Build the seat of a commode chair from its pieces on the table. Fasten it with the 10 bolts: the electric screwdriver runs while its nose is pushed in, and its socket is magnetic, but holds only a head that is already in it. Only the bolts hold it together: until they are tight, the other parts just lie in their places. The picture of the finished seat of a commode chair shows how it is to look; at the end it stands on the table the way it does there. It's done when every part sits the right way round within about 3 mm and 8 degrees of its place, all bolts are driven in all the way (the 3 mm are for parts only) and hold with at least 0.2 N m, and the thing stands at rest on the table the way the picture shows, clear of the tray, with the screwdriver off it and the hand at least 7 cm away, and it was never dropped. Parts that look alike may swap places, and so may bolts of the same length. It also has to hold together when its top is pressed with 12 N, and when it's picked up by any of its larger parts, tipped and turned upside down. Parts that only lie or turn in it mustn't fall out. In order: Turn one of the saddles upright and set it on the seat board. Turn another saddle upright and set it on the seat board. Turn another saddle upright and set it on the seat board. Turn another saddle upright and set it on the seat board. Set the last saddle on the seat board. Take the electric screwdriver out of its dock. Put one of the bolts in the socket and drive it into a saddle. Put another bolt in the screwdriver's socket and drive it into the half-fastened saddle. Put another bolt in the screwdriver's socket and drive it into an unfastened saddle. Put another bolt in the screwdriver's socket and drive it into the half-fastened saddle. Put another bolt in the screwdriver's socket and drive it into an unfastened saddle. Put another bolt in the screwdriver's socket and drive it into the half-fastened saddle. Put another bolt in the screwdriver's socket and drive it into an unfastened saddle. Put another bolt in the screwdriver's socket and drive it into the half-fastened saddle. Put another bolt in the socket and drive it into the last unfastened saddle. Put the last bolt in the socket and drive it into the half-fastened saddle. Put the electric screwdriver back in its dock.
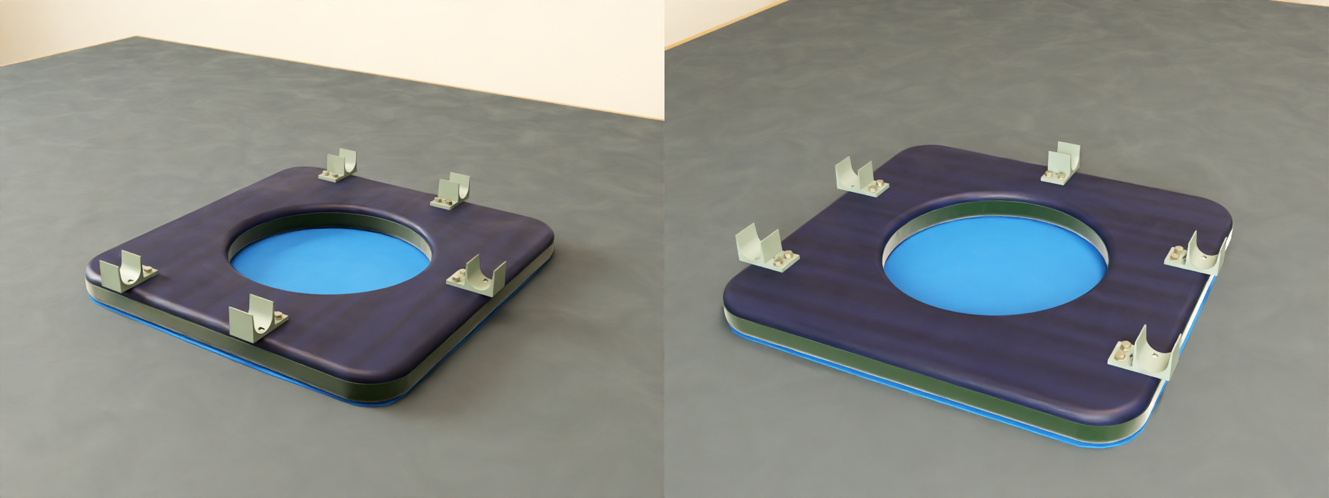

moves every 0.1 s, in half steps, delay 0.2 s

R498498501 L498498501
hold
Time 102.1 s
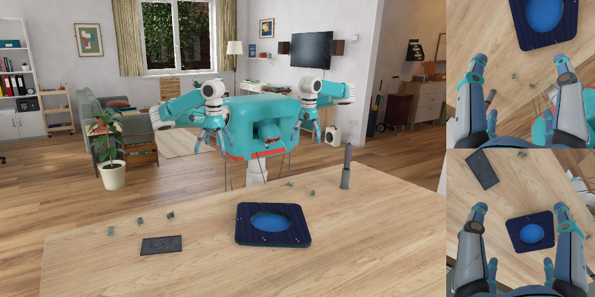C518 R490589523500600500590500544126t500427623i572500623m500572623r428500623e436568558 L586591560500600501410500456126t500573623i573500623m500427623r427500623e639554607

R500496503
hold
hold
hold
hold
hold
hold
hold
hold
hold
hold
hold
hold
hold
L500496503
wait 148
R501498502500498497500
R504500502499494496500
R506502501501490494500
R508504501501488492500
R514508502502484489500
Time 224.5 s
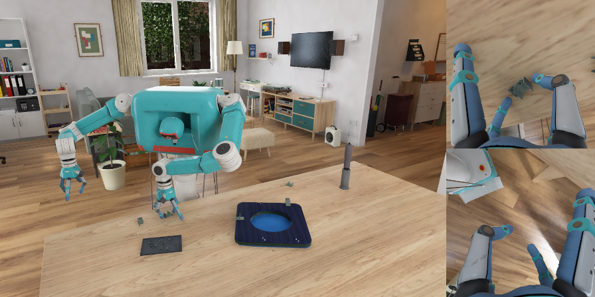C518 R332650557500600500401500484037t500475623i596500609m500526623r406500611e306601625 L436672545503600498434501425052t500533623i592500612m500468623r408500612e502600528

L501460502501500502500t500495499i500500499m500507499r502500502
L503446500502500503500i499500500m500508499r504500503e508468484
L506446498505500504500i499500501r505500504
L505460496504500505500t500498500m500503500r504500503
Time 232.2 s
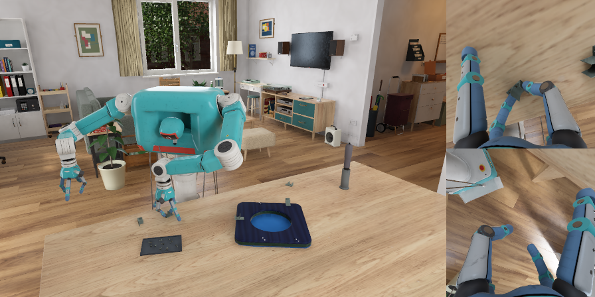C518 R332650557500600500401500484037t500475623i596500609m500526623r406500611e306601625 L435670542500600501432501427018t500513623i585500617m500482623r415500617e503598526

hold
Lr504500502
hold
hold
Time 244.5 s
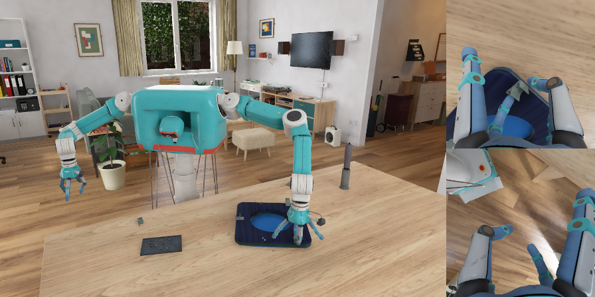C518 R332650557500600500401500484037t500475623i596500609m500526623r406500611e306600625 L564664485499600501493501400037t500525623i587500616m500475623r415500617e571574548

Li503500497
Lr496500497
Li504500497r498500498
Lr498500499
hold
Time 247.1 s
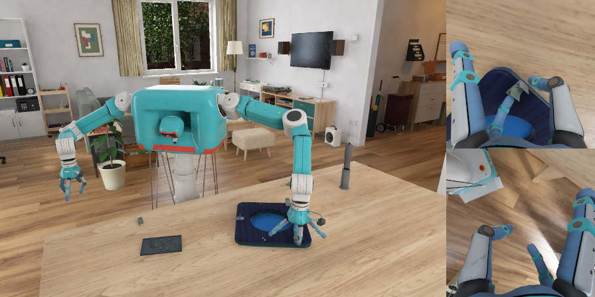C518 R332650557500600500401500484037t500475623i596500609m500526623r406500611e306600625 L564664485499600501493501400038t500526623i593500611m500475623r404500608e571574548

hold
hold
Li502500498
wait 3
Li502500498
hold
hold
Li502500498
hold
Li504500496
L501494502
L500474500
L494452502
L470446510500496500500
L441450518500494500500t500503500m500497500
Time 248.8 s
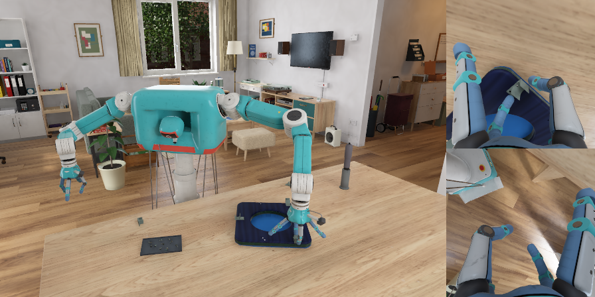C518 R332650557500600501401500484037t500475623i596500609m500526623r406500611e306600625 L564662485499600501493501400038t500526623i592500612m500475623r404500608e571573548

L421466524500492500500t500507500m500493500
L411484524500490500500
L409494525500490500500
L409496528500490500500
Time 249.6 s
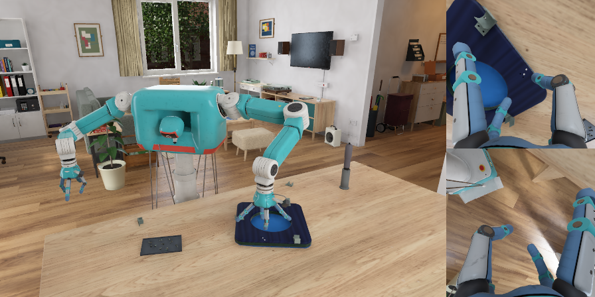C518 R332650557500600500401500484037t500475623i596500609m500526623r406500611e306600625 L532652494500600501505501400051t500533623i592500612m500468623r404500608e571567547

L410498527500490500500
L409496528500490500500
L407496526500490500500
L409496525498490501500
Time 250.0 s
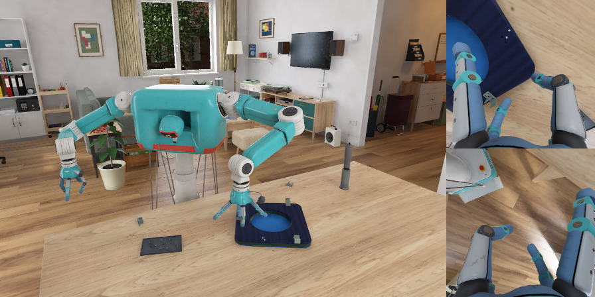C518 R332650557500600500401500484037t500475623i596500609m500526623r406500611e307599625 L511652500500600501511501401052t500533623i592500612m500468623r404500608e564570540

L409496525498490501500
L409496525500490500500
L407498526501492502500
L407498526500492500500e432518468
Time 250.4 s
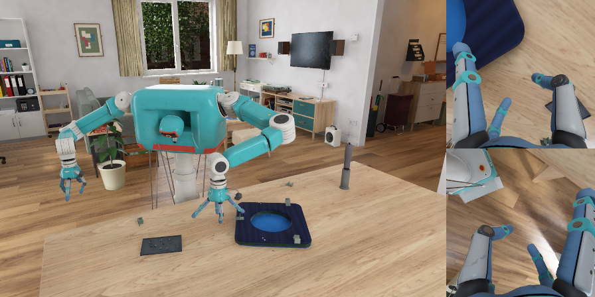C518 R332650557500600500401500484037t500475623i596500609m500526623r406500611e307599625 L491652506500600500519500402052t500533623i592500612m500468623r404500608e554576533

L407496526500490500500
L409494525500490500500
L410496527500490500500
L407496526500492500500
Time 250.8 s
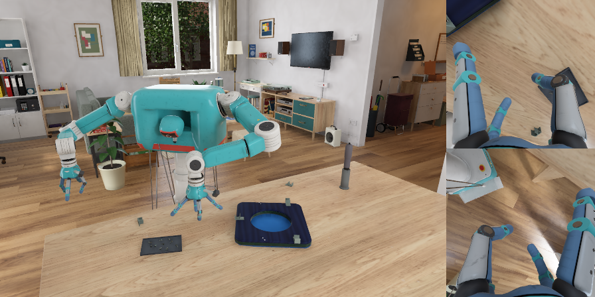C518 R332650557500600500401500484037t500475623i596500609m500526623r406500611e307599625 L470652511500600501526501403052t500533623i592500612m500468623r404500608e538581526

L407498526500492500500
L407498526498490501500
L410498527498490501500
L410496527500490500500
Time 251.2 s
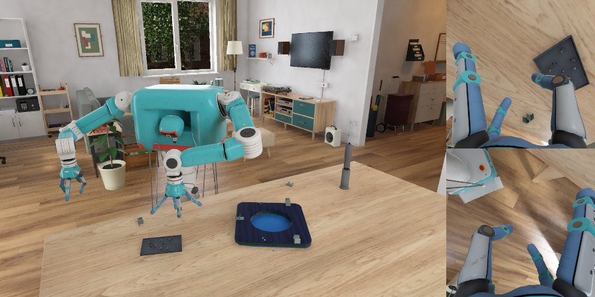C518 R332650557500600500401500484037t500475623i596500609m500526623r406500611e307599625 L450652517501600501533501405052t500533623i592500612m500468623r404500608e520585523

L409498528500490500500
L407500529498492501500
L413506527498492501500
L422516523501492502500
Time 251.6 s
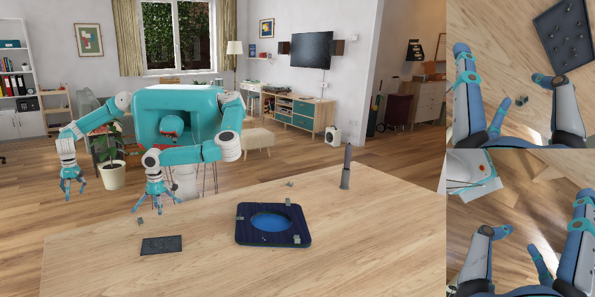C518 R332650557500600500401500484037t500475623i596500609m500526623r406500611e307599625 L429653523501600501540500408052t500533623i592500612m500468623r404500608e500588524

L451530514
L480538507
L500526503
L501508502498500501500
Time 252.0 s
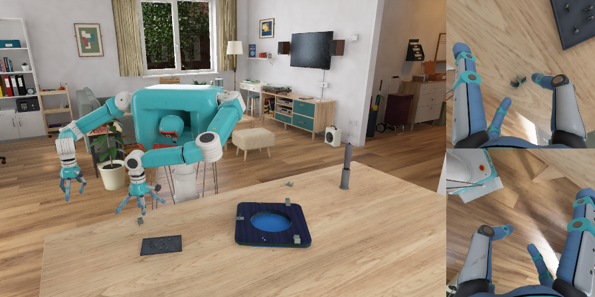C518 R332650557500600500401500484037t500475623i596500609m500526623r406500611e307599625 L413657527500600501545501410052t500533623i592500612m500468623r404500608e484591529

L501498502
hold
hold
hold
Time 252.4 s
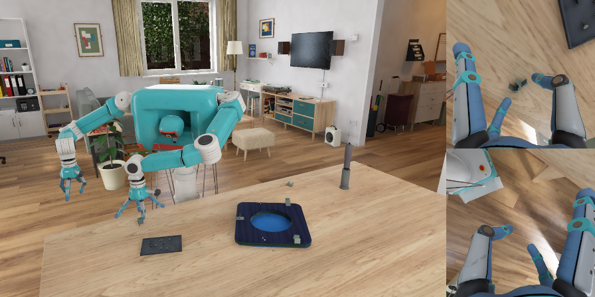C518 R332650557500600500401500484037t500475623i596500609m500526623r406500611e307599625 L413661527500600500545501411052t500533623i592500612m500468623r404500608e484593530

hold
hold
hold
hold
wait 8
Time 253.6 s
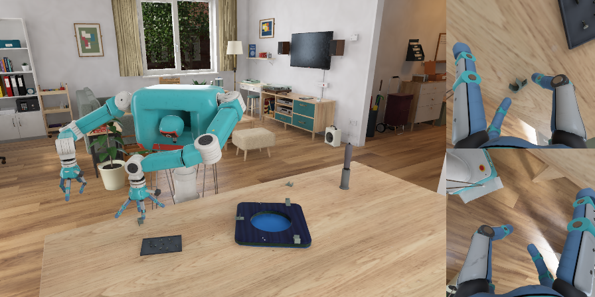C518 R332650557500600500401500484037t500475623i596500609m500526623r406500611e307599625 L413661527500600500545501411052t500533623i592500612m500468623r404500608e484593530

hold
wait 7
L497498502
L489506506500502500500
L482516509500506500500
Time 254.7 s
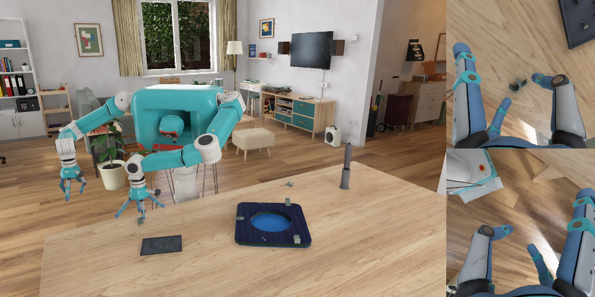C518 R332650557500600500401500484037t500475623i596500609m500526623r406500611e307599625 L413661527500600501545501411052t500533623i592500612m500468623r404500608e484593530

L482522509
L485522506500504500500
L492522503
L498518501
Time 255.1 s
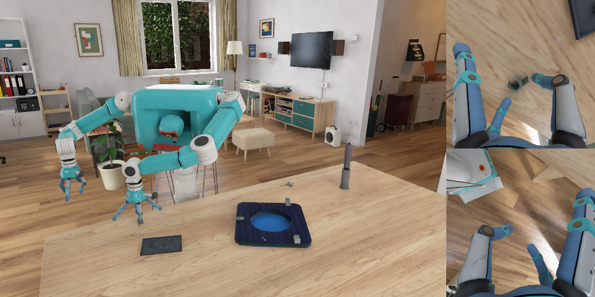C518 R332650557500600500401500484037t500475623i596500609m500526623r406500611e307599625 L409666529500600501542501409052t500533623i592500612m500468623r404500608e479595533

L500512503
L501508502
L500502500
hold
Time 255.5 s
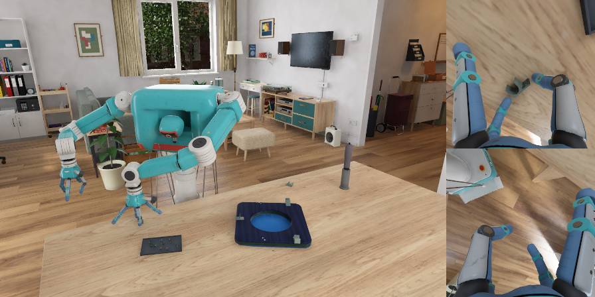C518 R332650557500600500401500484037t500475623i596500609m500526623r406500611e307599625 L408670529500600501541501409052t500533623i592500612m500468623r404500608e478597535

hold
hold
L501496502
hold
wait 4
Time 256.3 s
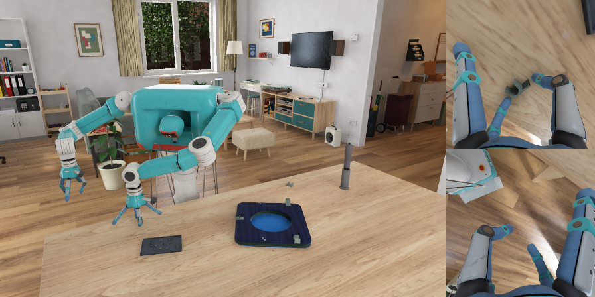C518 R332650557500600500401500484037t500475623i596500609m500526623r406500611e307599625 L408670529500600501541501409052t500533623i592500612m500468623r404500608e478597535

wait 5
Lt500494500m500505500
hold
Lt500494500m500505500
Lt500494500m500506500
Lt500494500m500505500
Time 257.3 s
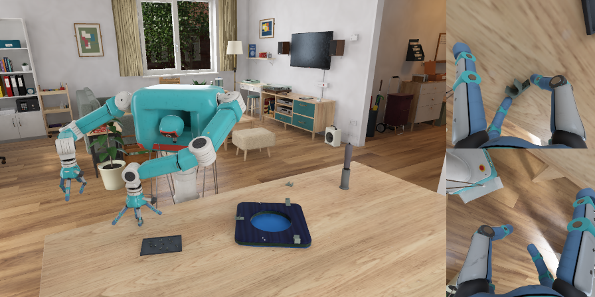C518 R332650557500600500401500484037t500475623i596500609m500526623r406500611e307599625 L408670529500600501541501409045t500528623i592500612m500471623r404500608e478597535

Lt500494500m500506500
Lt500499499m500501499
Lt500496498i503500497m500507497r502500502
L498496501i501500499r504500503
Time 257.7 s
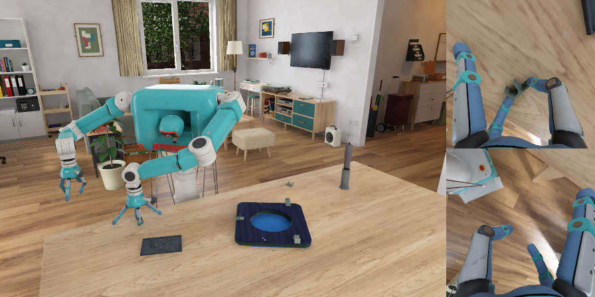C518 R332650557500600500401500484037t500475623i596500609m500526623r406500611e307599625 L408670529500600501541501409034t500523624i592500612m500475624r404500608e478597535

L497496500r505500504
L493496498502500493500i499500500m500506499
L492498496507500482500r505500504
L492498499509500481500t500495499r505500504
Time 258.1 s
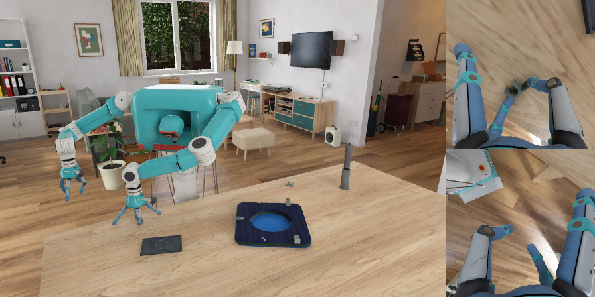C518 R332650557500600500401500484037t500475623i596500609m500526623r406500611e307599625 L408670529500600501541501409034t500523623i591500613m500476623r407500611e477597535

L494498499
L497500500500500500500
L497500500r501500500
L497502500497500502500
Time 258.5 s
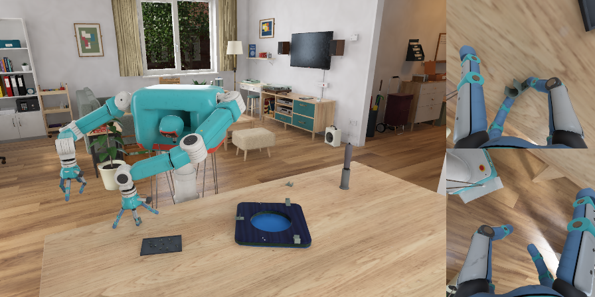C518 R332650557500600500401500484037t500475623i596500609m500526623r406500611e307599625 L406670528510599506541501409033t500523624i587500616m500476623r412500615e469596539

L497502500496500505500
L497502500r500500501
L497502500498500504500t500496498
L497500500496500505500m500505498r501500501
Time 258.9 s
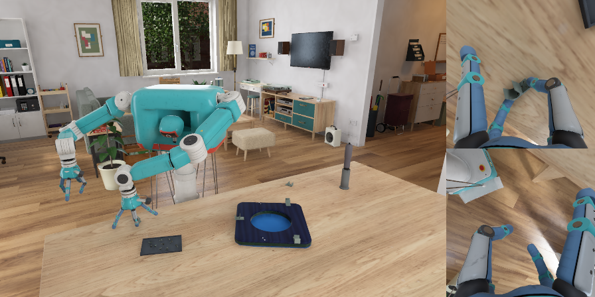C518 R332650557500600500401500484037t500475623i596500609m500526623r406500611e307599625 L406671528508600504541500409033t500522624i587500616m500476623r413500616e469596539

L500500500498500507500t500496499m500506498r499500499
L498500501t500496499r498500498
Lr499500499
Lr501500501
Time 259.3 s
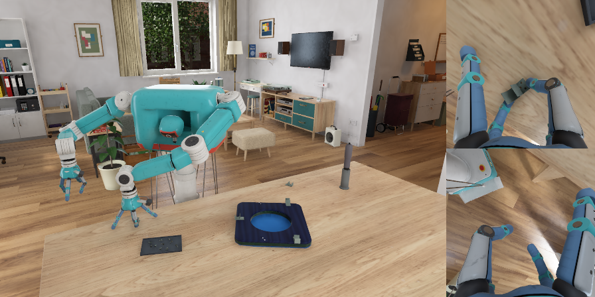C518 R332650557500600500401500484037t500475623i596500609m500526623r406500611e307599625 L405672527504600503541501409030t500521623i587500616m500477623r413500616e471597539

hold
hold
Lr500500499
Lt500497499r498500499
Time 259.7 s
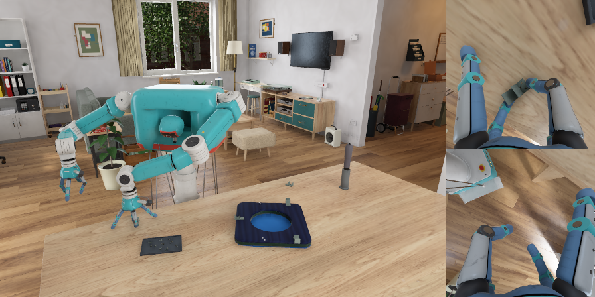C518 R332650557500600500401500484037t500475623i596500609m500526623r406500611e307599625 L405672527504600502541501409030t500521623i587500616m500477623r413500616e471597539

Lt500499499i502500499m500502499r499500499
Lt500501500i501500500m500499500
Lt500502500m500498500r501500501
Lt500503500m500497500
Lt500504500m500496500
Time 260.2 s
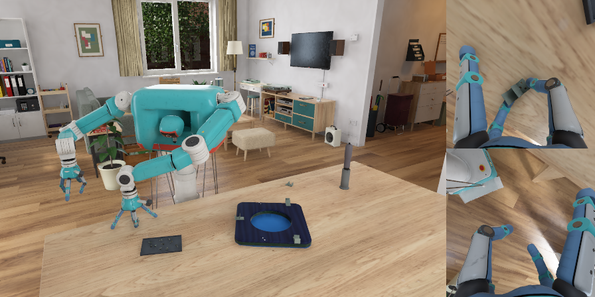C518 R332650557500600500401500484037t500475623i596500609m500526623r406500611e307599625 L405672527504600502541501409031t500521623i588500616m500477623r412500615e471597539

Lt500511500i504500497m500490500r498500498
Lt500512500i507500495m500489500r496500497
Lt500512500m500489500
Lt500508500i506500495m500492500
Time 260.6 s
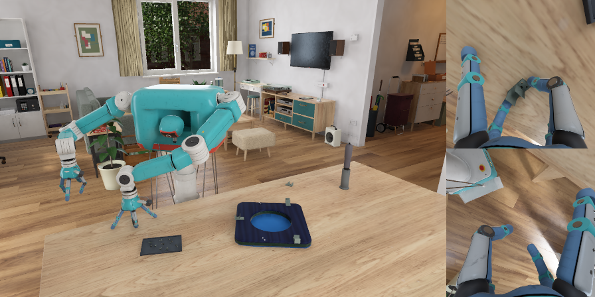C518 R332650557500600500401500484037t500475623i596500609m500526623r406500611e307599625 L405672527504600502541501409039t500526623i586500617m500473623r412500615e471597539

Lt500502500i505500495r493500494
L501480502t500497500i503500497m500503500
L503456500498500501500t500495499i499500501m500507499r498500498
L504444502498500504500i496500503m500508499r501500501
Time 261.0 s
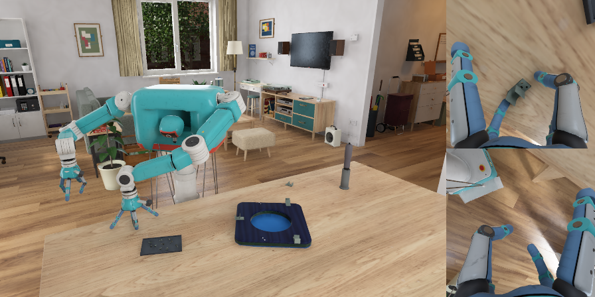C518 R332650557500600500401500484037t500475623i596500609m500526623r406500611e307599625 L405672527504600502541501409061t500537623i593500611m500463623r408500612e471597539

L506446505498500507500i495500504r503500502
L505464504t500498500i496500503m500504500
L503484500498500501500t500498500i496500503r501500501
Lt500500501i506500495m500497501r495500496
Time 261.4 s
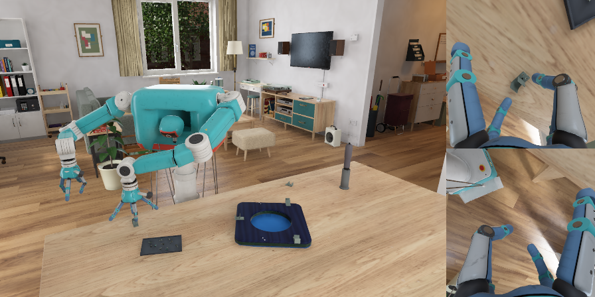C518 R332650557500600500401500484037t500475623i596500609m500526623r406500611e307599625 L406662528501600501541501409050t500533622i591500613m500470622r408500612e476593534

Lt500501501r495500496
hold
hold
hold
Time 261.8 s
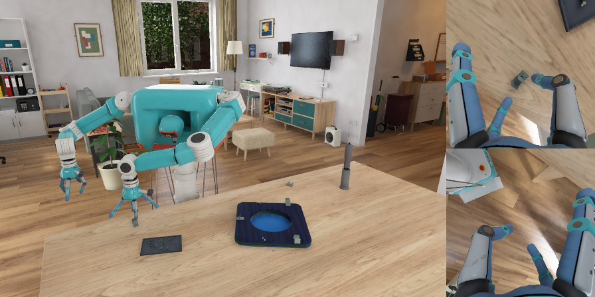C518 R332650557500600500401500484037t500475623i596500609m500526623r406500611e307599625 L406661527500600500541500409049t500532623i593500611m500469623r406500610e476592533

hold
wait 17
L496504505
L493516510
L492524513
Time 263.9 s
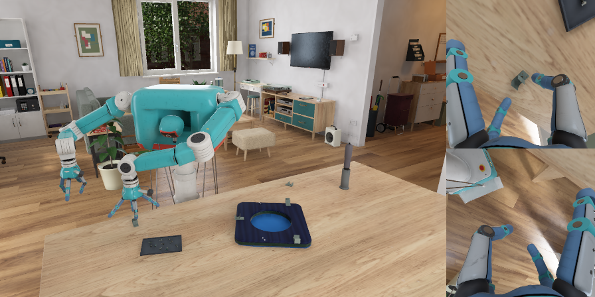C518 R332650557500600500401500484037t500475623i596500609m500526623r406500611e307599625 L406661528500600500541500409051t500533623i596500608m500468623r404500609e476592533

L496526511
L498524507
L500520503
L501514502
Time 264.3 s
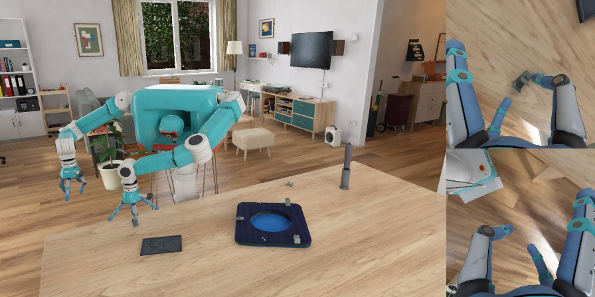C518 R332650557500600500401500484037t500475623i596500609m500526623r406500611e307599625 L404667530500600500541500409051t500532623i596500608m500468623r404500609e474595535

L501508502
L500504500
hold
hold
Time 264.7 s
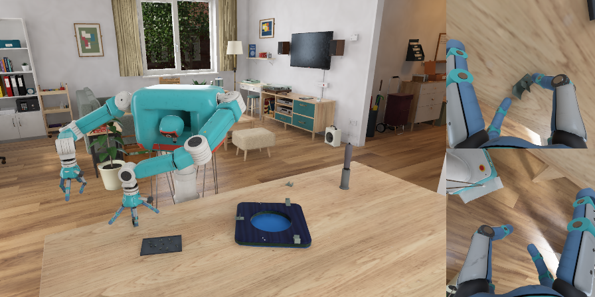C518 R332650557500600500401500484037t500475623i596500609m500526623r406500611e307599625 L404670530500600500541500409051t500532623i596500608m500468623r404500609e473597537

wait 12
Lt500495500m500505500
hold
Lt500495500
Lt500495500m500505500
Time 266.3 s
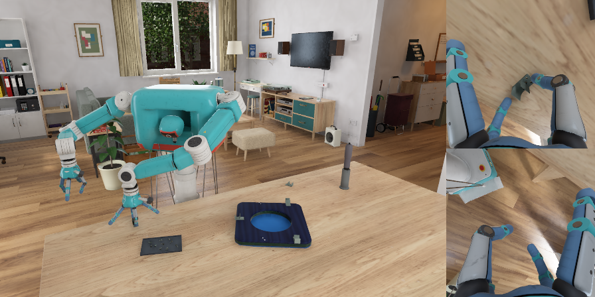C518 R332650557500600500401500484037t500475623i596500609m500526623r406500611e307599625 L404671530500600500541500409045t500529623i596500608m500471623r404500609e473597537

Lt500495500m500505500
Lt500495500
Lt500495500m500505500
Lt500495500m500505500
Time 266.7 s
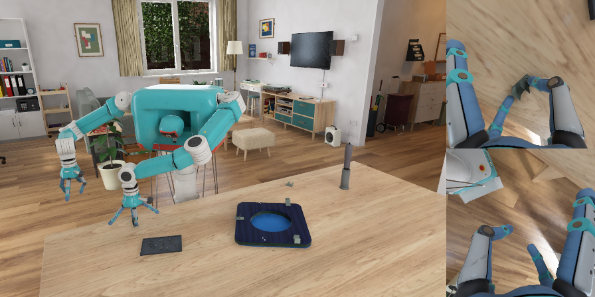C518 R332650557500600500401500484037t500475623i596500609m500526623r406500611e307599625 L404671530500600500541500409036t500524623i596500608m500475623r404500609e473597537

Lt500495500m500505500
Lt500495500m500505500
Lt500495500m500505500
Lt500495500m500505500
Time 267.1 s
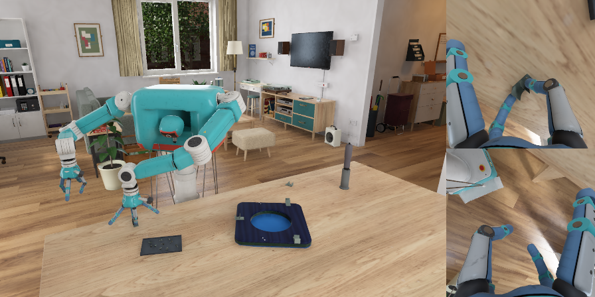C518 R332650557500600500401500484037t500475623i596500609m500526623r406500611e307599625 L404671530500600500541500409025t500518623i596500608m500480623r404500609e473597537

Lt500501500m500503500
Lt500497498i499500501m500505497
Lt500493496i496500504m500510495r503500502
Li495500504r506500505
L501496502t500492497i495500504
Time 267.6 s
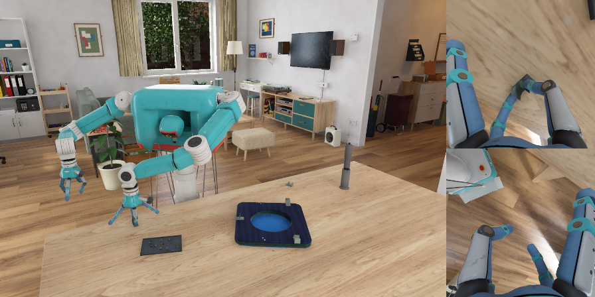C518 R332650557500600500401500484037t500475623i596500609m500526623r406500611e307599625 L404671530500600500541500409019t500516623i596500609m500484623r404500609e473597537

Lt500493497i495500504r505500504
Li495500504r505500504
Li494500504r506500504
Li494500504r506500504
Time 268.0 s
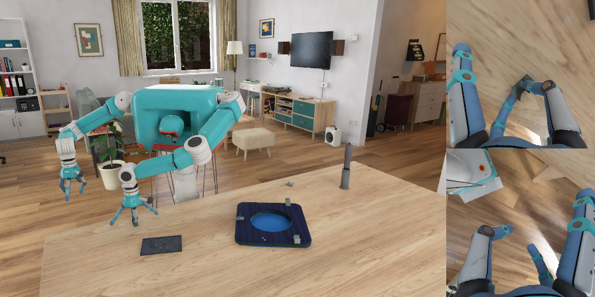C518 R332650557500600500401500484037t500475623i596500609m500526623r406500611e307599625 L404671530500600500541500409018t500515623i591500613m500484623r410500613e473597537

Li494500504
Li494500503r504500502
Li495500503r504500502
hold
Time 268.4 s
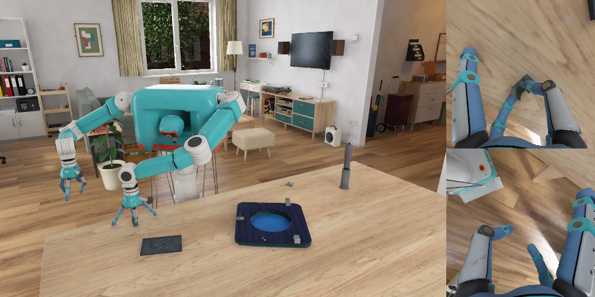C518 R332650557500600500401500484037t500475623i596500609m500526623r406500611e307599625 L404671530500600500541500409018t500515623i584500618m500484623r416500618e473597537

Li496500502r504500502
Li498500501r504500502
hold
Li499500500r503500501
hold
Li498500500
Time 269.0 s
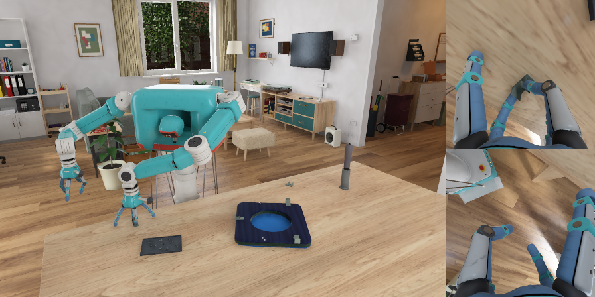C518 R332650557500600500401500484037t500475623i596500609m500526623r406500611e307599625 L404671530500600500541500409018t500515623i577500621m500484623r424500622e473597537

Li498500501r501500500
hold
L501486502
L501464502
L506440498500504500500
L521426495500516500500
